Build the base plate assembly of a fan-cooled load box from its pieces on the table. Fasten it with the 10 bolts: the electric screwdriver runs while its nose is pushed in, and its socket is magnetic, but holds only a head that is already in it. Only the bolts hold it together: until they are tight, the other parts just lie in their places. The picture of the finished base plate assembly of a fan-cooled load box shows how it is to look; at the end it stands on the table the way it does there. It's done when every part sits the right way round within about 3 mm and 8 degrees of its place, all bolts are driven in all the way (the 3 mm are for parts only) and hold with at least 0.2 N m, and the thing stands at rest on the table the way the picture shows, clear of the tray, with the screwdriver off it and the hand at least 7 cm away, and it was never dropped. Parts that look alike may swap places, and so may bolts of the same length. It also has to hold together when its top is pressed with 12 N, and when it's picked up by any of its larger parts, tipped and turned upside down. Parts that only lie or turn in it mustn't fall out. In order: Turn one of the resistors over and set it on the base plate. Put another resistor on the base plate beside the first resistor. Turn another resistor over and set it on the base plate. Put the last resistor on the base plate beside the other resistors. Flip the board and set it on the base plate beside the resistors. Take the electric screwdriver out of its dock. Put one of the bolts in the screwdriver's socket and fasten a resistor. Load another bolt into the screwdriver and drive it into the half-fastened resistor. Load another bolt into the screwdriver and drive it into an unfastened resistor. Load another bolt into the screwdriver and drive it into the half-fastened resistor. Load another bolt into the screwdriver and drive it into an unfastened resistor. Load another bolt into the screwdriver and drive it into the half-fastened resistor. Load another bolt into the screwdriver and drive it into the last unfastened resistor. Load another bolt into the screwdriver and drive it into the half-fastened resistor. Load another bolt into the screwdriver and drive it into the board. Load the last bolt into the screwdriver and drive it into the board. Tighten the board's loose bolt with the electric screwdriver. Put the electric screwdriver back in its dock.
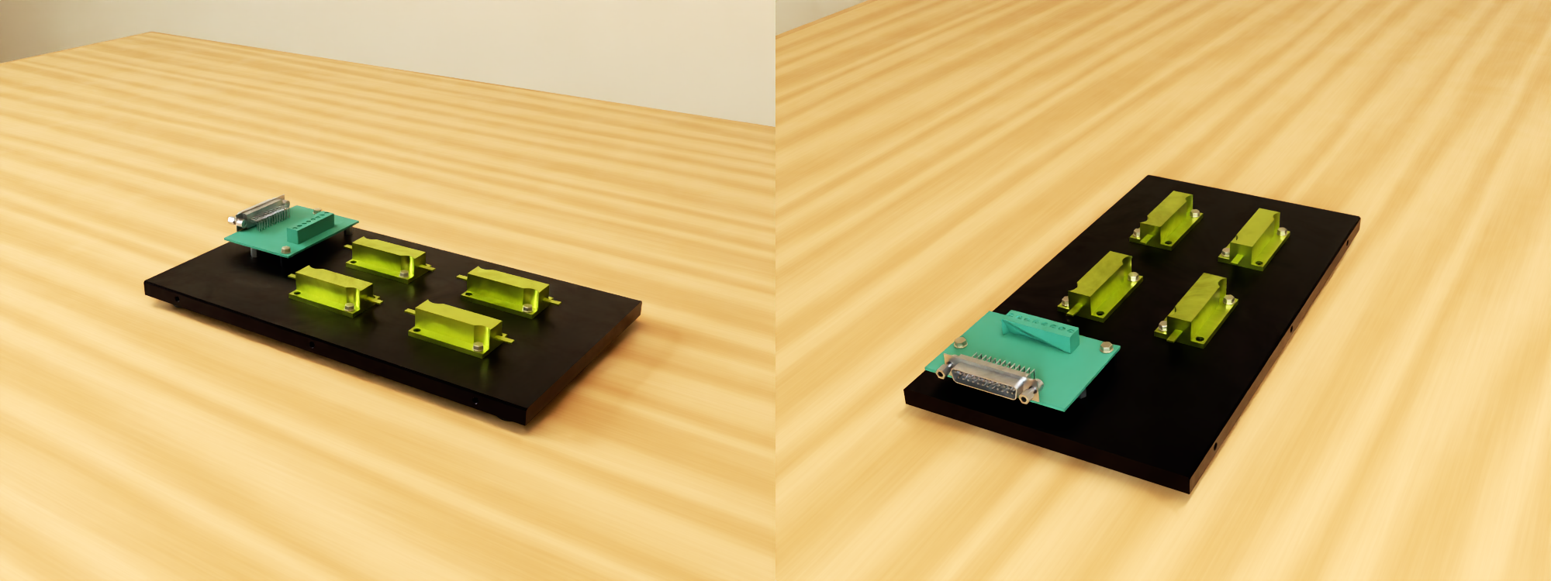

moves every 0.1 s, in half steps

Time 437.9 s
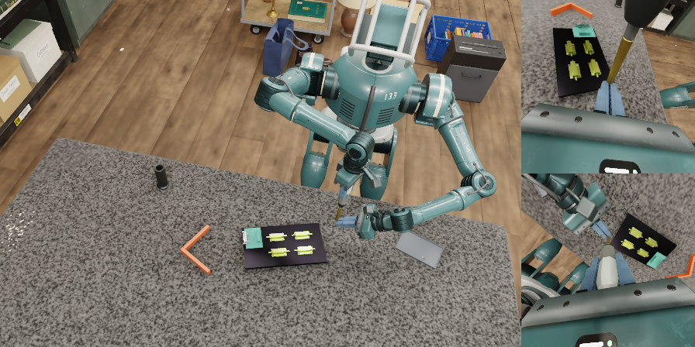C552 R579771445500600500433500426027e520713491 L579814445420553529533498594002e692779460

R498500501500518500500
R502502499501532502500
R502502499501538502500
R500500500500540500500
R498500501502540499500e503488505 L501498502498500501490
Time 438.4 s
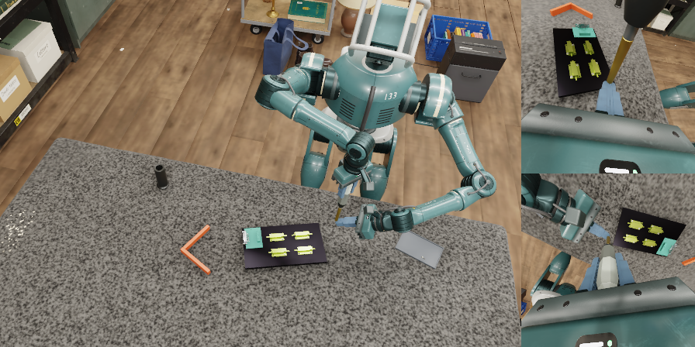C552 R579771445500600500413500450027e520711491 L579813445420553529533498594000e692779460

R500500500502540499500
R500500500500540500500 L500500500
R500500500500536500500
R500500500499520498500 L500500500500500500504
R501498502499506498500
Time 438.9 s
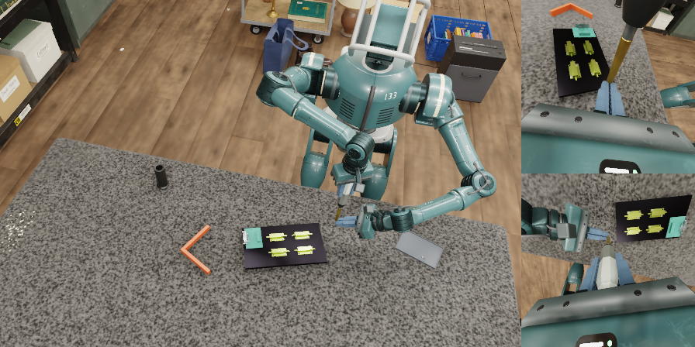C552 R579771445500600500403500476027e521709492 L580814445420553529533499594002e692779460

R500498500 L500498500
R500498500500500500500
hold
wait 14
R502498499
R502498499500496500500
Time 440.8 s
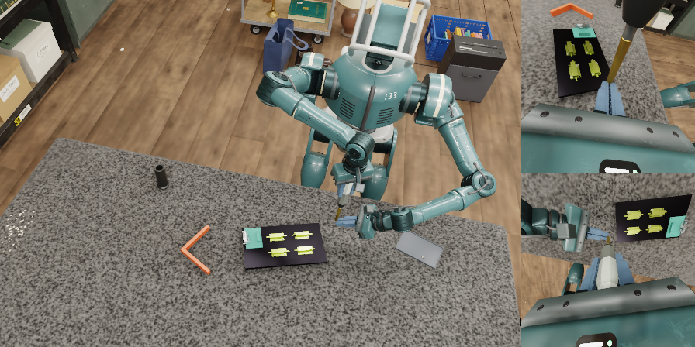C552 R579771445500600500403500476027e521709492 L579813445420553529533499594002e692779460

R502498499500480500500 L500500500
R502498499499464498500
R502498499499456498500
R503498501499456498500
R503498501499456498500
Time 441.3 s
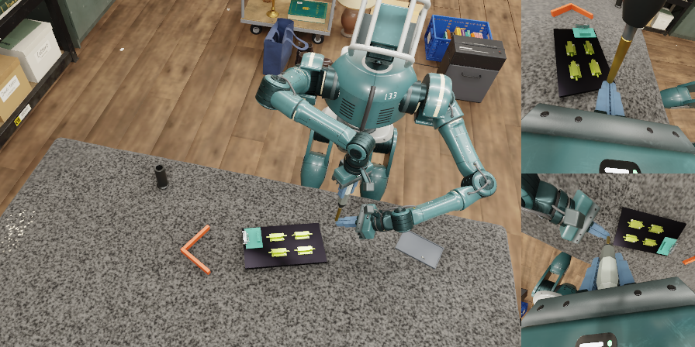C552 R579771445500600500417500445027e521711491 L580813444420553528533499594000e692779460

R501498502499456498500 L498500501500500500490
R500498500499456498500
R500498500501460497500e497504499 L498500501500500500504
R502498499499476498500
R503498501499492498500 L500500500500500500490
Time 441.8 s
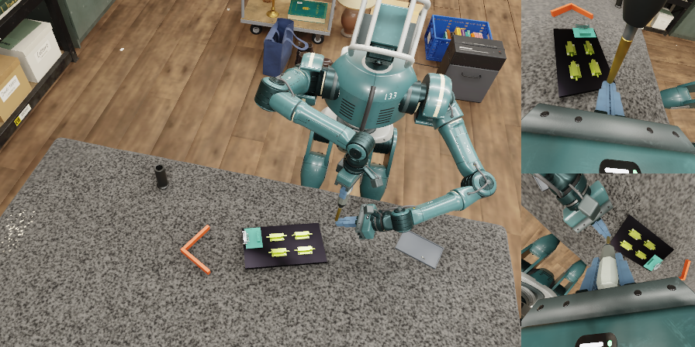C552 R579771445500600500438500421027e520713491 L579813444420553528533499594000e692779460

hold
hold
hold
hold
hold
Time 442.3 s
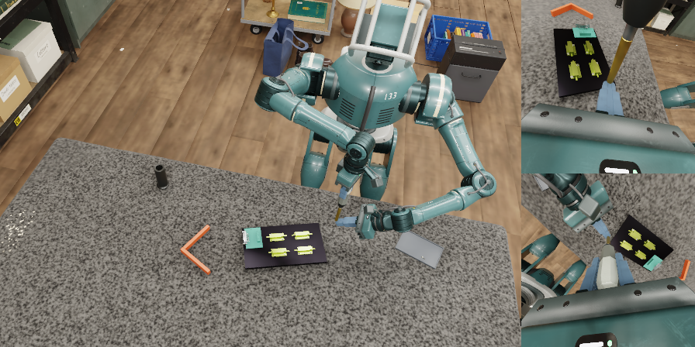C552 R579771445500600500438500421027e520713491 L579813444420553528533499594000e692779460

hold
hold
hold
hold
R500500500
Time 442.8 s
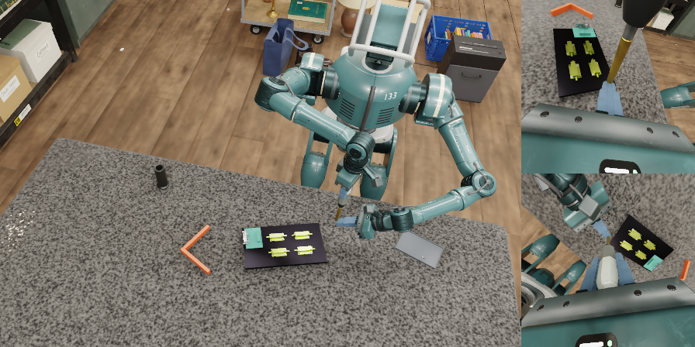C552 R579771445500600500438500421027e520713491 L579813445420553528533499594000e692779460

R500498500
hold
hold
hold
R502500499502500499500
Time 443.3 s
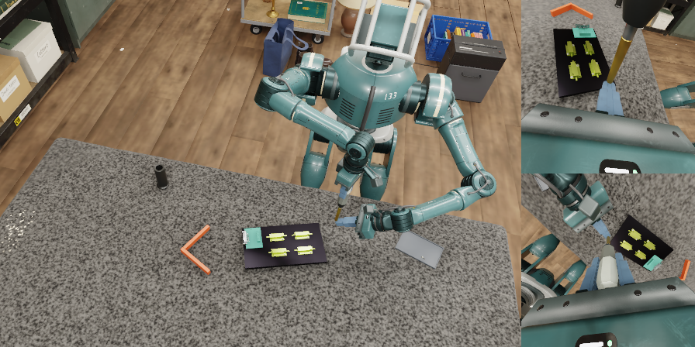C552 R579771445500600500438500421027e520713491 L579813445420553528533499594000e692779460

hold
hold
R501500502
L500500500501500502514
L500498500501500502510
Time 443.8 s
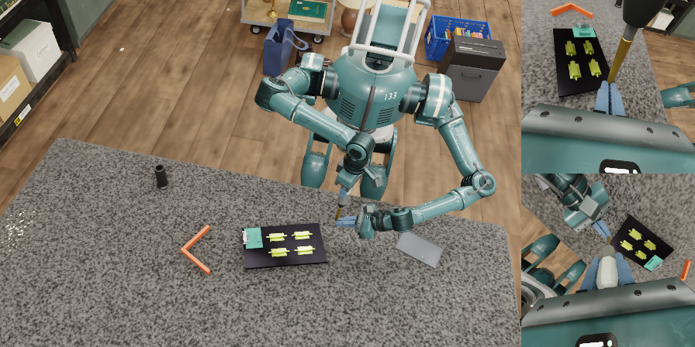C552 R579771445500600500438500421027e520713491 L579814445420553528533499594007e692779460

hold
hold
R500496500
R501490502
R501480502
R500472500
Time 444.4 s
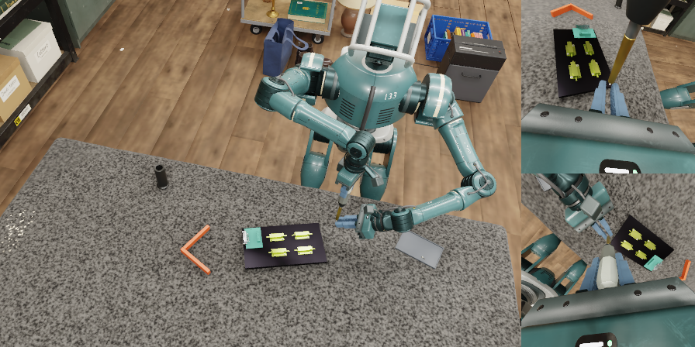C552 R579769445500600500438501421027e520712491 L579813445420553529533499594010e692779460

R500472500
R500478500
R498486501
R498492501
hold
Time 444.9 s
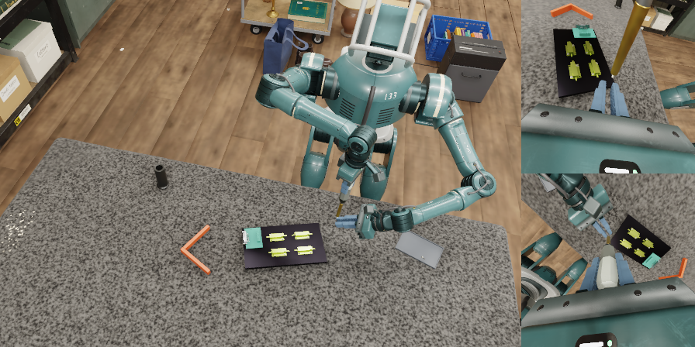C552 R579765445500600500438500421027e520710492 L579813445420553529533499594010e692779460

hold
hold
hold
hold
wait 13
R486498497 L511502498
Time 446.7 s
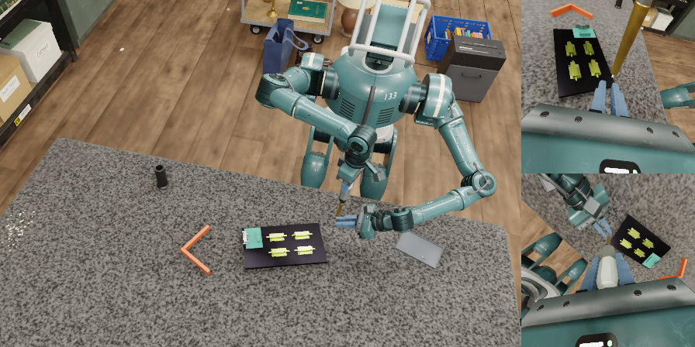C552 R579765445500600500438500421027e520710492 L579813445420553529533499594010e692779460

R467500493 L526502492499500498500
R436504487500502500500 L546498486497500492500
R411506484 L564492484496500483500
R399514480500504500500 L582486487489500469500e546438501
R400522479500508500500 L594482491485500455500
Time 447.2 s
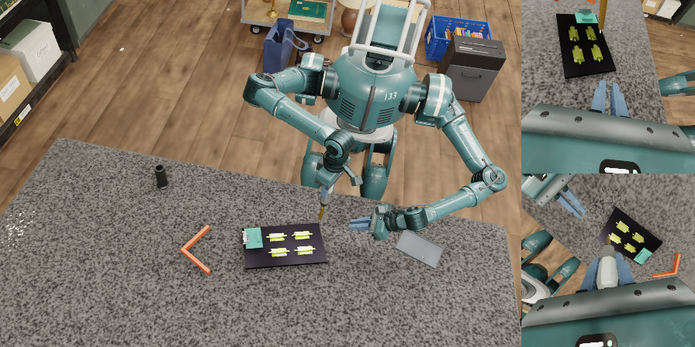C552 R564766442501600500437501422027e510714497 L591813442425560527532498595010e701772462

R400526479500510500500 L602478491482500447500
R399530480501508502500 L600478489482500443500
R400532479501508502500 L599474487482500443500
R404534477500510500500e472522519 L600472489482500443500
R404534477500510500500 L601472486480502444500
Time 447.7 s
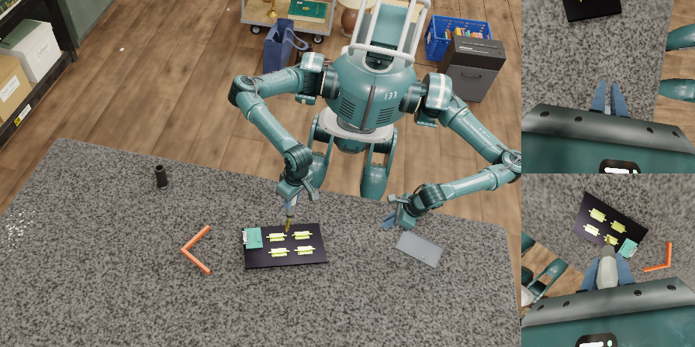C552 R534775436501600501430501428027e499721502 L620806439468594512532499595010e708755462

R406530478498508501500 L597470484482502447500
R423534481498506501500 L576476488487500458500
R442538485500506500500 L551482493491500472500
R467536490 L525492498496500483500
R489528495
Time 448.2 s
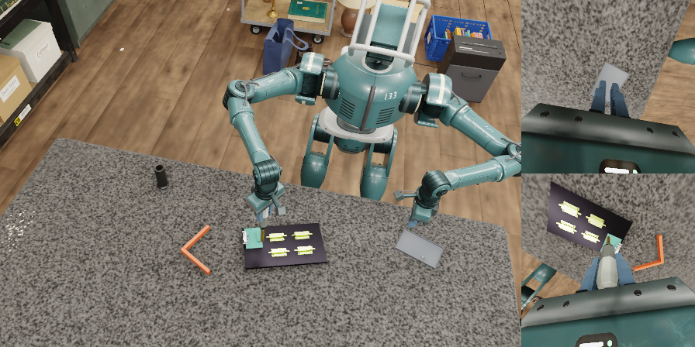C552 R516785432501600501426501432027e495727503 L637800436499600501532499595010e709748462

R500516500
hold
hold
hold
hold
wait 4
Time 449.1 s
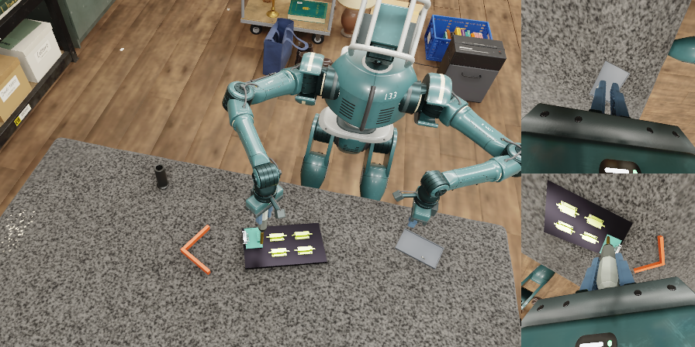C552 R516788432501600501426501432027e495728503 L637800436500600501532499595010e708748462

hold
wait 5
R500500500
R500508500
R500514500
R500514500
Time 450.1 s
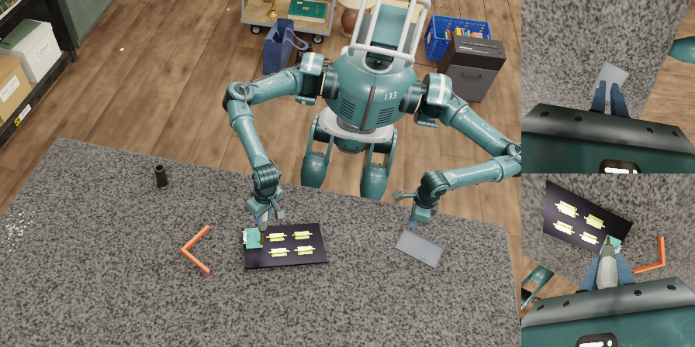C552 R516789431501600500426501432027e495729503 L637800436500600501532499595010e708748462

R501510502
R501508502
R499504503
R498504501
R500506500
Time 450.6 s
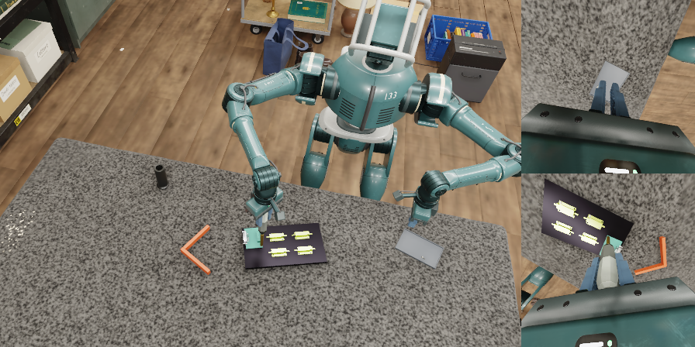C552 R516791432501600500426501432027e495730503 L637800436500600501532499595010e708748462

R500506500
L502500499
hold
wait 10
R498504501
R498498501
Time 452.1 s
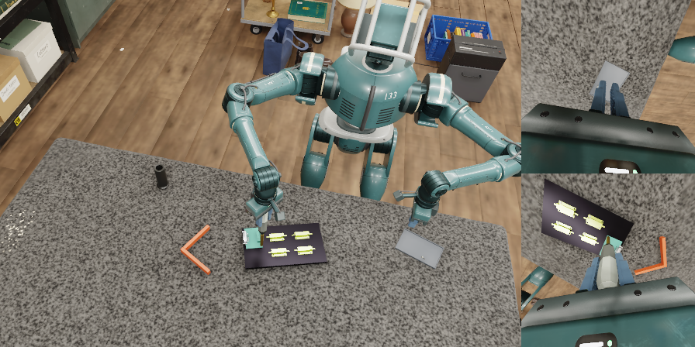C552 R516791432501600500426501432027e495730503 L638800436500600501532499595010e708748462

R498498504
R499504503
R499504503
R500502500
R500500500
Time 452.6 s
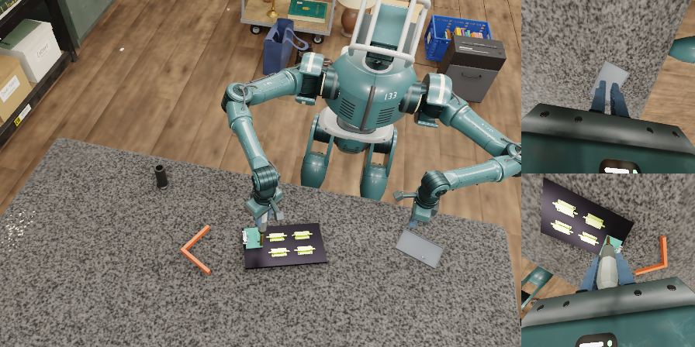C552 R515792432501600500426501432027e494730504 L638800436500600501532499595010e708748462

hold
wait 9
R500502500
R500506500
R500510500
R500516500
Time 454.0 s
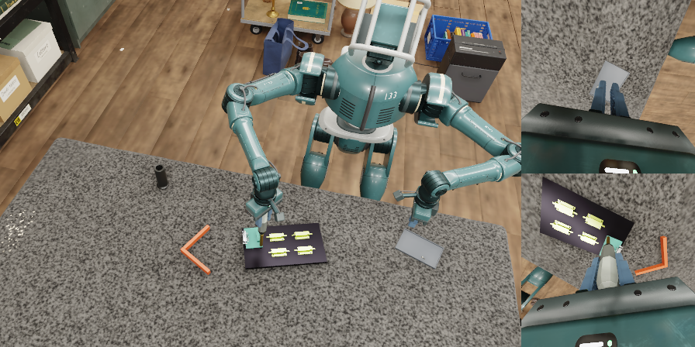C552 R516793432501600500426501432027e495731503 L638800436500600501532499595010e708748462

R500518500
R499518498
hold
hold
R496512501
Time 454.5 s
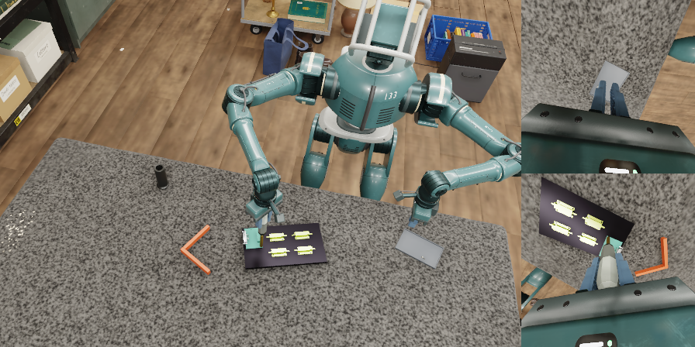C552 R516794432501600500427501432027e495731503 L638800436500600501532499595010e708748462

hold
R499512498
hold
R500512500
R501512504
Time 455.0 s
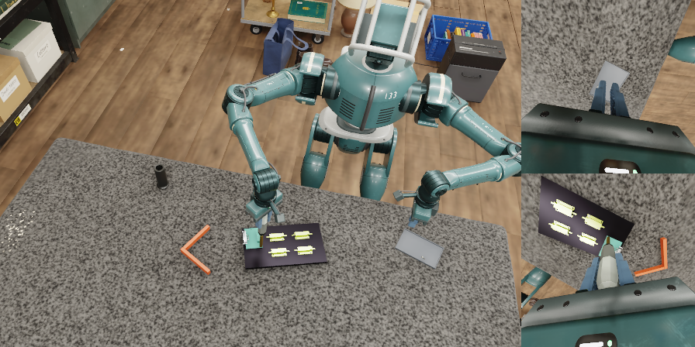C552 R516794432500600500427500432027e495731503 L638800436500600501532499595010e708748462

R498510504
R497512502
R496512501
R496514501
hold
R498512501
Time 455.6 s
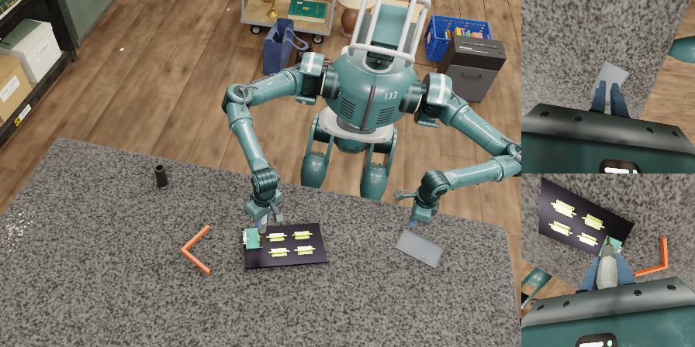C552 R515794432501600500427501432027e494731503 L638800436500600501532499595010e708748462

hold
hold
hold
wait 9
R498504501
R498498501
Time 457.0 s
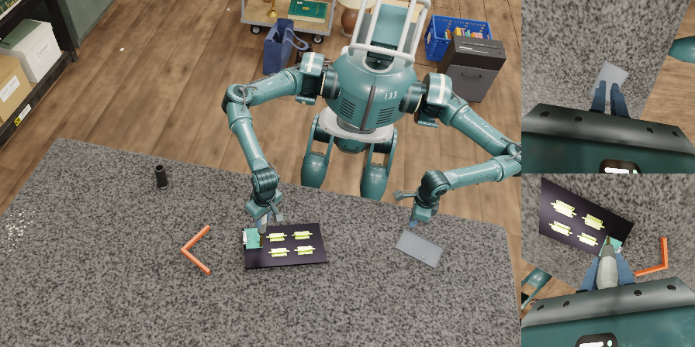C552 R515793432501600500426501432027e494731503 L638800436500600501532499595010e708748462

hold
R498504501
hold
hold
hold
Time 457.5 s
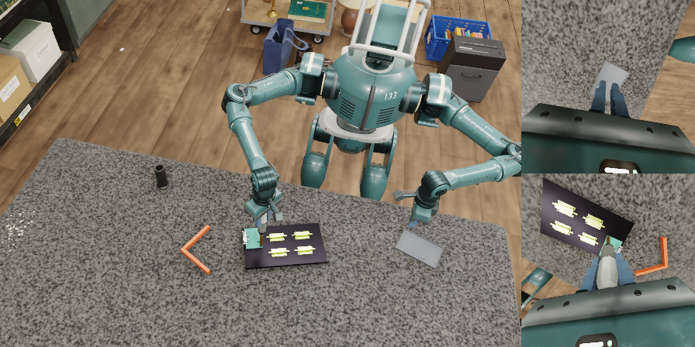C552 R515793432502600500426501432027e494731504 L638800436500600501532499595010e708748462

hold
hold
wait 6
R497500499
R499496498
R499496498e504490499
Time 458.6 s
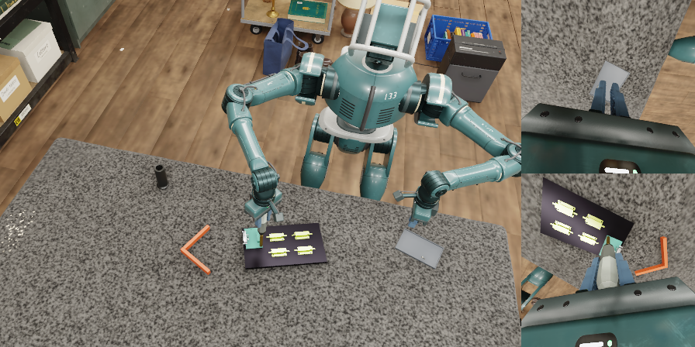C552 R515792432501600501426501432027e494731503 L638800436500600501532499595010e708748462

Le500492500
hold
hold
hold
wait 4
R500498500
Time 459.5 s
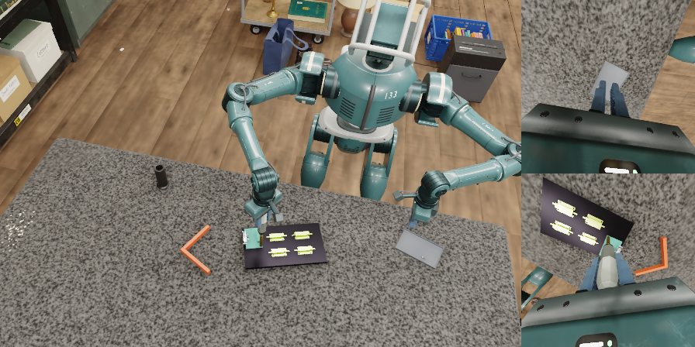C552 R515792432501600501426502432027e495729503 L638800436500600501532499595010e708747462

R501502502
R501506502
R499510503
R499516503
R498518501
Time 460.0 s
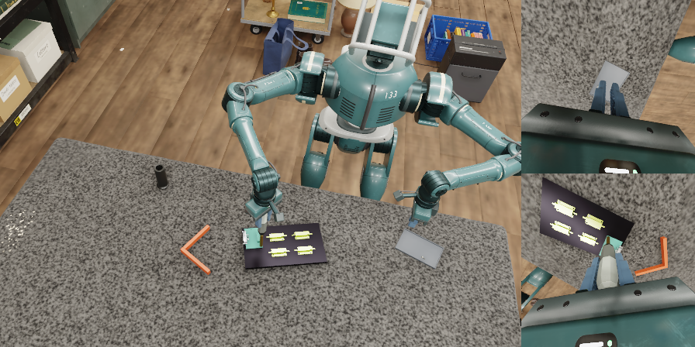C552 R515793432501600500426501432027e495730503 L638800436500600501532499595010e708747462

R500516500
hold
hold
hold
R499510503
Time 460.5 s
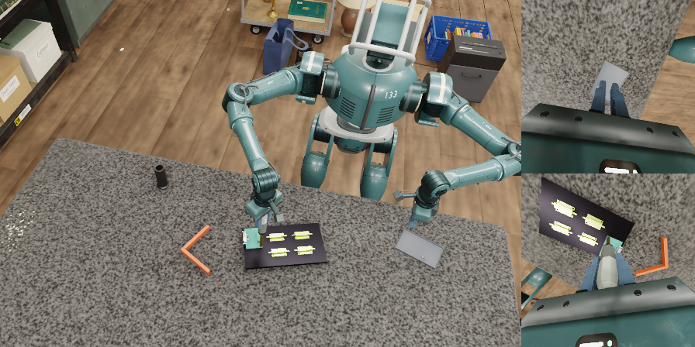C552 R516794432501600500426501432027e495730503 L638800436500600501532499595010e708747462

hold
R498512501
R497512499
hold
hold
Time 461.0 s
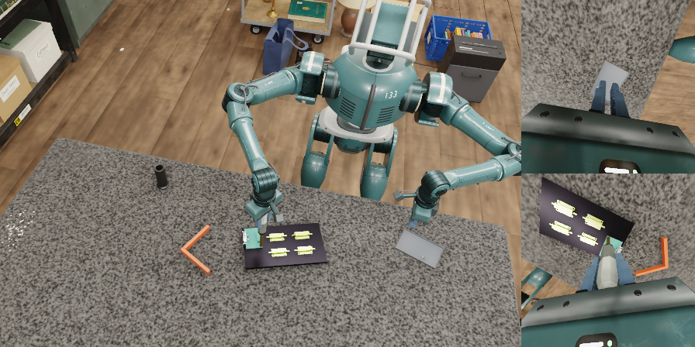C552 R515794432501600500426501432027e495730503 L638800436500600501532499595010e708747462

R500512500
hold
hold
R498512501
hold
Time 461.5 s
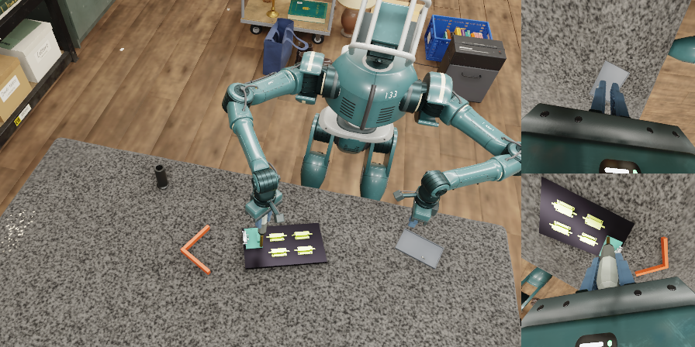C552 R515794432501600500426501432027e495730503 L638800436500600501532499595010e708747462

hold
hold
R498510501
hold
hold
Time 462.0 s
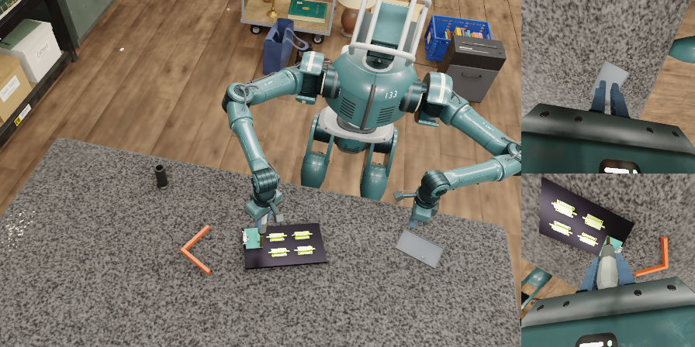C552 R515794432501600500426501432027e495730503 L638800436500600501532499595010e708747462

hold
hold
hold
hold
hold
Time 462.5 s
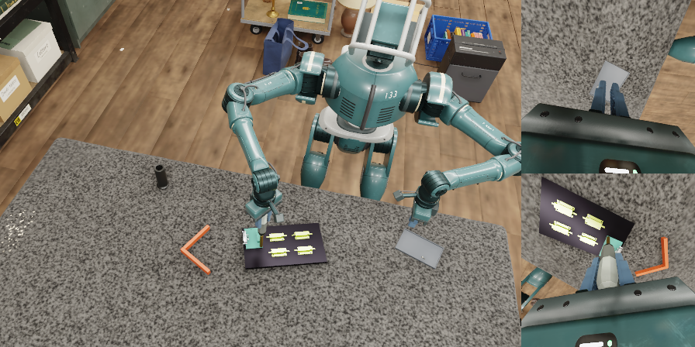C552 R515794432501600500426501432027e495730503 L638800436500600501532499595010e708747462

hold
R500502500
R500496500
hold
hold
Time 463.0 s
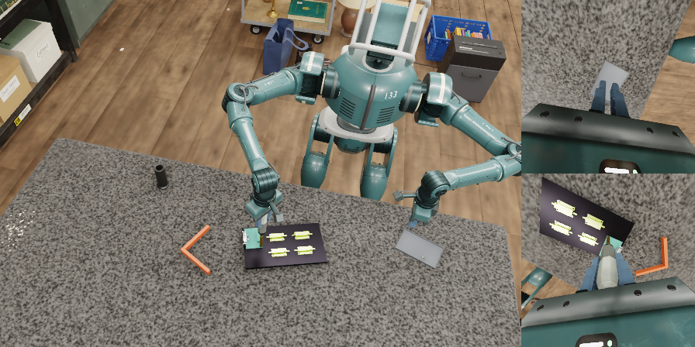C552 R515793432501600501426501432027e495730503 L638800436500600501532499595010e708747462

hold
hold
hold
hold
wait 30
L500500500500500500497
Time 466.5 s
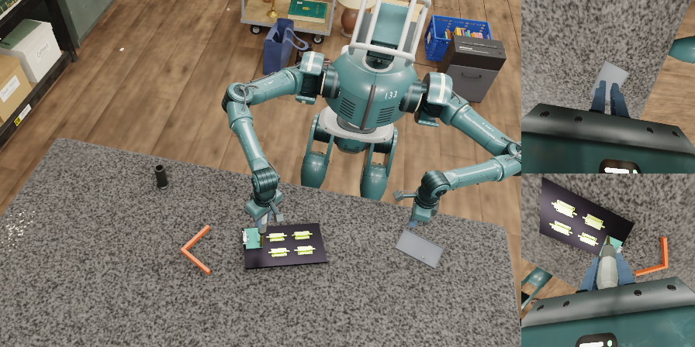C552 R515793432501600500426501432027e495730503 L638800436500600501532499595010e708747462

R500494500 L505508497500504500500
R501486502 L516518492500508500497
R499468503 L534538482500516500497
R499446503 L552556473500524500500
R500446500 L563572468500528500500
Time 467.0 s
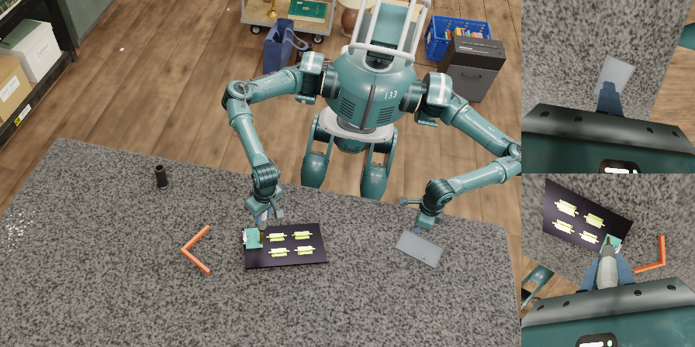C552 R515787432501600500426501432027e495727504 L644808432500600501543499590000e712750465

R502458499 L566580469498530501500
R502476499 L564580470498530501500
R500488500 L563576468500530500500
L549572473500524500500
L532566479499516498500
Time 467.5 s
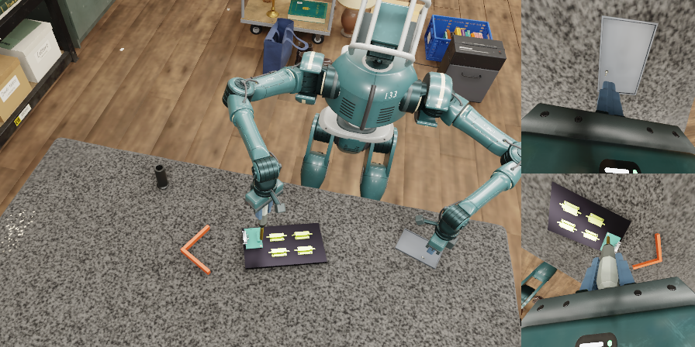C552 R515781432501600500426501432027e495725504 L659827425500600501563499577000e717756470

L515554490499510498500
L505538497
L500520500
hold
hold
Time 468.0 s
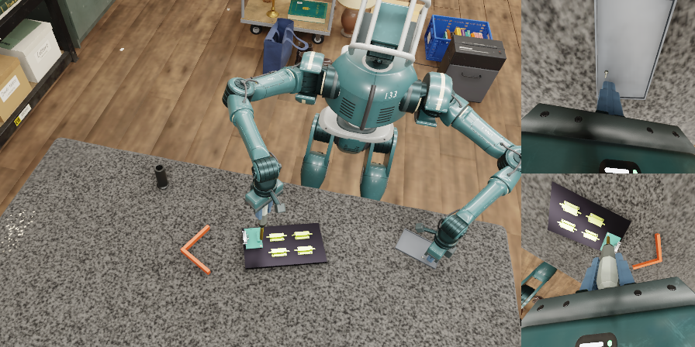C552 R515782432501600500426501432027e495725504 L662838423501600501568499573000e716759470

L500500500
hold
L500500500
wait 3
L500502500
L501504502
L501506502
L500506500
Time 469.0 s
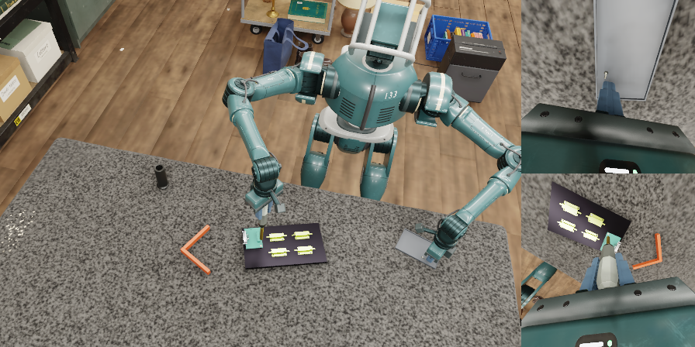C552 R515782432501600501426501432027e495725504 L662838423501600501568499573000e716759470

L498506501
L496502505
L494500509
L492500510
L490498511
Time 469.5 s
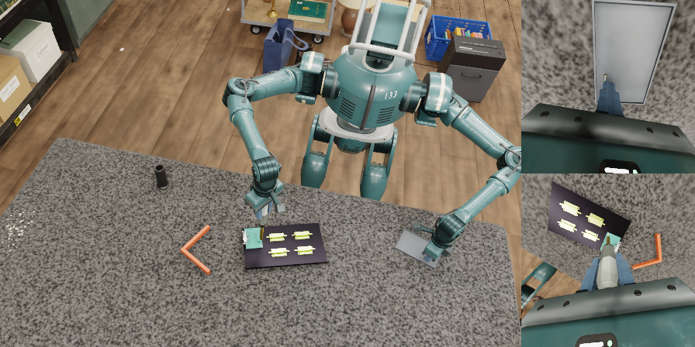C552 R515782432501600501426501432027e495725504 L661839424501600501568499574000e716760469

L489498512
L490500511e499494498
L493500507
L493496504
L497492502
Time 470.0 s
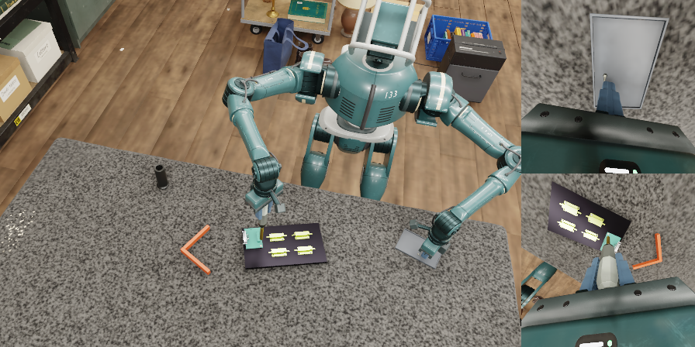C552 R515782432501600501426501432027e495725504 L659839427501600501568499573000e716759469

L498482501
L502470499
L502468499
L503474501
L503482501
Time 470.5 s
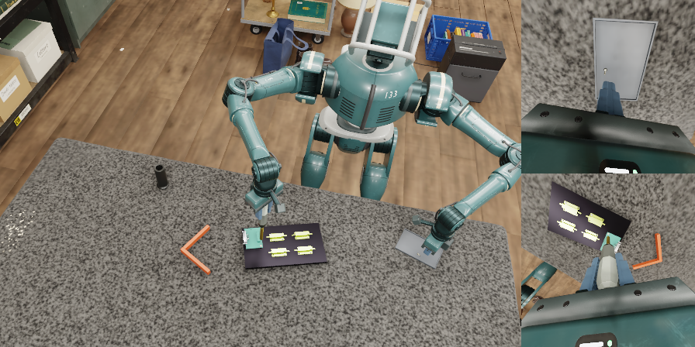C552 R515782432501600501426501432027e495725504 L659832427501600500568499573000e717757470

hold
hold
hold
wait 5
L499496503500508500508
L499486506500522500500
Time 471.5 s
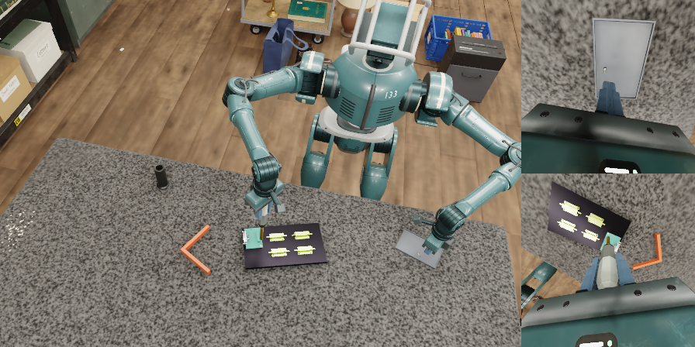C552 R515782432501600501426501432027e495725504 L659831427501600501569499572003e717756470

L498472508500546500500
L495456515500574500500
L494444520500594500500
L494442523501602502500
L495442522501602502500
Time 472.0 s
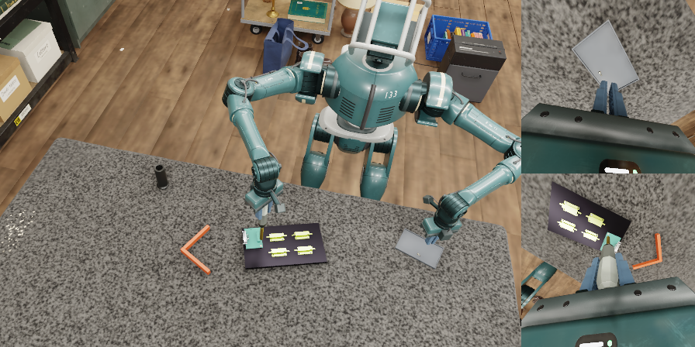C552 R515782432501600501426501432027e495725504 L658819431500600500599500511006e720752472

L497442521500598500500e510474508
L499450520499586498500
L499466513502560499500
L499482506502534499500
L498492501500514500500
